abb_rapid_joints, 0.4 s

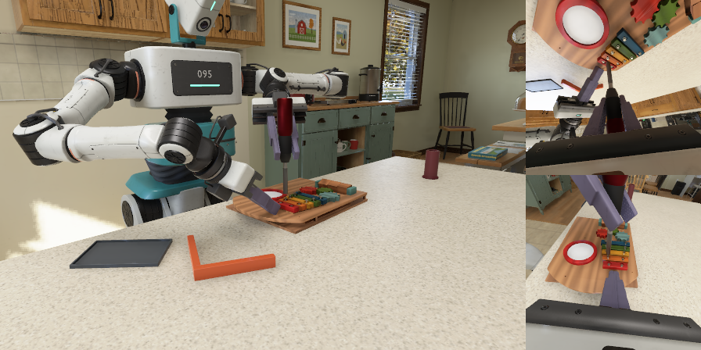R joints 58 42 -61 82 -70 66 -64, 526 -86 40, 2 77 -64, 100 -2 1, 0. L joints 85 31 -88 120 -141 62 -115, 521 -37 152, 66 -48 -58, 59 81 0, 29. Torso joints 253. Base. Camera 1026 -543 283, -73 63 -25, 66 75 -2
T_ROB_R: MoveAbsJ [58.4,41.9,-61.3,82.0,-69.7,65.7,-64.2], vmax, fine, tool0;
T_ROB_R: g_MoveTo 0.0;
T_ROB_L: MoveAbsJ [85.3,31.3,-88.0,120.1,-140.9,61.6,-115.5], vmax, fine, tool0;
T_ROB_L: g_MoveTo 29.3;
Set_torso [253.1];
Set_base [0.0,0.0,0.0];

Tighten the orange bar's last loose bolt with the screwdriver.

T_ROB_R: MoveAbsJ [58.4,41.9,-61.5,81.9,-70.0,65.7,-64.2], vmax, fine, tool0;
T_ROB_R: g_MoveTo 4.2;
T_ROB_L: MoveAbsJ [84.4,31.6,-88.5,120.2,-142.1,61.2,-115.3], vmax, fine, tool0;
T_ROB_L: g_MoveTo 0.0;
